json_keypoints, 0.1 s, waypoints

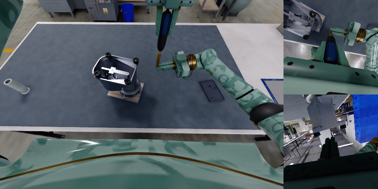R 473 -70 969, -10 98 -15, -99 -10 0, 3. L 471 -62 1144, 0 0 -100, 0 -100 0, 28. Base. Head 1 62. Camera 132 1 1351, 46 1 -89, 2 -100 0
{"right": {"points": [484.6, -188.0, 987.5, 483.9, -68.9, 969.3, 461.3, -71.2, 969.3]}, "left": {"points": [470.6, -62.1, 1263.7, 470.7, -85.8, 1143.7, 470.6, -38.0, 1143.8]}, "base": [0.0, 0.0, 0.000], "head": [0.020, 1.087]}

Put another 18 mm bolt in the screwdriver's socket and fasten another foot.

{"right": {"points": [483.9, -187.8, 988.5, 490.4, -68.1, 969.4, 453.8, -71.8, 969.4]}, "left": {"points": [469.7, -61.7, 1264.2, 469.7, -80.3, 1144.2, 469.7, -42.6, 1144.3]}, "base": [-0.1, 0.0, 0.000]}
